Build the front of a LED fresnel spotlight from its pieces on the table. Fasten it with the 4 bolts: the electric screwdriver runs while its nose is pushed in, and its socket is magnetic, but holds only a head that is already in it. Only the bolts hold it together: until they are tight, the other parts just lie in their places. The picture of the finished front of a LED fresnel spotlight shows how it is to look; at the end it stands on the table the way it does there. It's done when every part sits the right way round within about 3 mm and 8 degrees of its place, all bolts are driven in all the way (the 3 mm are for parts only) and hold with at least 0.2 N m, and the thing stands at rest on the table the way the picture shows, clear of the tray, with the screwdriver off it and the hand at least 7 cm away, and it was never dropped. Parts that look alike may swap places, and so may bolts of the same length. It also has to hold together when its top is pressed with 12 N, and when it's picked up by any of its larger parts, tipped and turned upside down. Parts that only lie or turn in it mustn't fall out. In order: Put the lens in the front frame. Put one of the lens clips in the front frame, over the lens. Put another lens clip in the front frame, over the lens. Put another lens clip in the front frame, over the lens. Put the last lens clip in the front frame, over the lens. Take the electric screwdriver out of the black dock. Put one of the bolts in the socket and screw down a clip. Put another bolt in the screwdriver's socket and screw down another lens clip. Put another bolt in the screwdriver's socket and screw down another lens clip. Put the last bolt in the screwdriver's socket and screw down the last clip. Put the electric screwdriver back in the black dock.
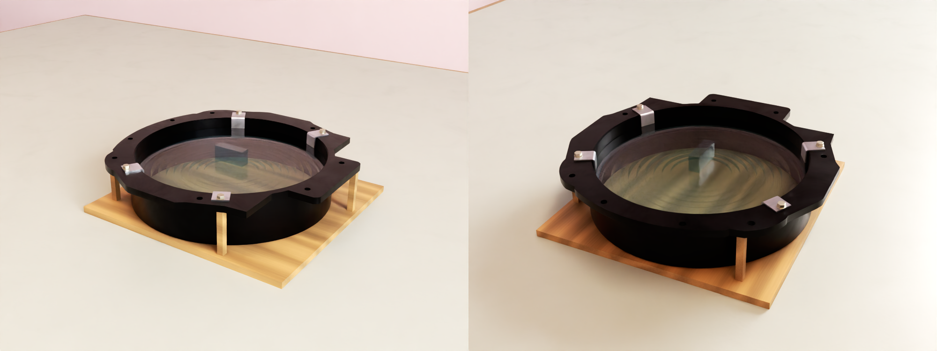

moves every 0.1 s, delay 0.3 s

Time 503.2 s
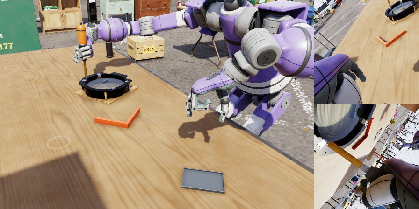C527 R412590529439514422579517441000t535563603i520536571m506533571r491529567e488572610 L536589409500600499595500469048t515496623i515411624m506456574r490460566e628549419

hold
hold
Rm499510486
hold
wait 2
R497500499
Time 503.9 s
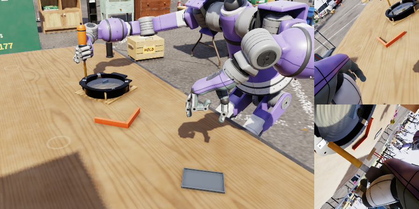C527 R412590529439514422579517441000t535563603i520536571m505534571r491529567e488572610 L536589409500600500595500469048t515496623i515411624m506456574r490460566e628549419

R493501498500500499500m500509486
R491502498
R491501498500500499500
R495500499
Rm501510486
hold
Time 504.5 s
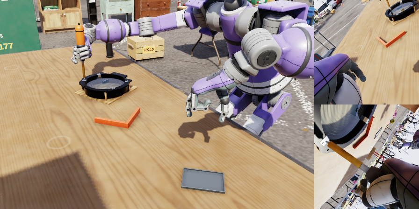C527 R410591528439514422579516441000t535563603i520536571m505533571r491530567e486573606 L536589409500600500595500469048t515496623i515411624m506456574r490460566e628549419

R500499500
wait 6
Rr500511485
hold
hold
hold
Rm500509486r499511485
hold
hold
hold
hold
R501499500
R502500499
R503501499
R502501499
R501501500
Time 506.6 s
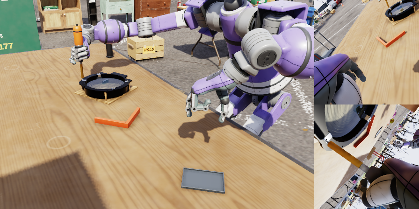C527 R409591528439514422579516441000t535563603i520536571m506533571r491530567e486573605 L536589409500600500595500469048t515496623i515411624m506456574r490460566e628549419

hold
R501501500m499510486
Rr499511485
hold
Ri501508485
R500501500500500499500r499511485
Rm500509486
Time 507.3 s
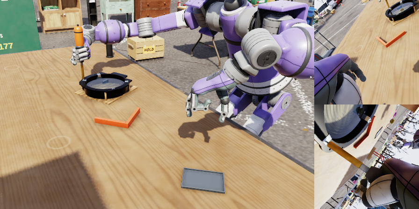C527 R410591528439514422579516441000t535563603i520536571m505534571r491530567e486573605 L536589409500600500595500469048t515496623i515411624m506456574r490460566e628549419

hold
Rm501510486
hold
hold
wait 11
R500499500
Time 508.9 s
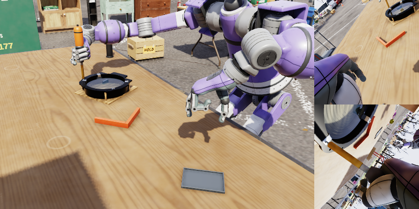C527 R410592527439515422579516441000t535563603i520536571m506534571r491530567e486573605 L536589409500600500595500469048t515496623i515411624m506456574r490460566e628549419

R501497500
R501497500
R500497500
hold
hold
hold
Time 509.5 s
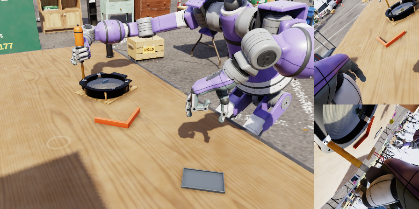C527 R410591527439515422579516441000t535563603i520536571m506534571r491530567e486573606 L536589409500600500595500469048t515496623i515411624m506456574r490460566e628549419

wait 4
R500500501
R500501501
R500502501
hold
Ri500508486
